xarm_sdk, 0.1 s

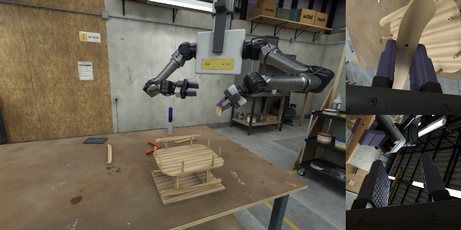R 385 -59 435, 0 100 0, -71 0 71, 42. L 446 90 370, -2 -74 -67, -9 67 -74, 21. Base. Camera 1244 167 519, -90 -37 -25, -38 92 3
right.set_servo_cartesian([385.2, -58.7, 434.7, 90.3, 45.1, -179.6])
right.set_gripper_position(377)
left.set_servo_cartesian([445.9, 90.0, 369.6, -132.3, -4.4, -177.2])
left.set_gripper_position(187)
base.move(0.0, 0.0, 0.0)

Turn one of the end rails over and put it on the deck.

right.set_servo_cartesian([385.3, -58.8, 434.7, 90.2, 45.1, -179.6])
left.set_servo_cartesian([449.1, 91.9, 353.8, -138.3, 6.7, -188.8])
left.set_gripper_position(143)
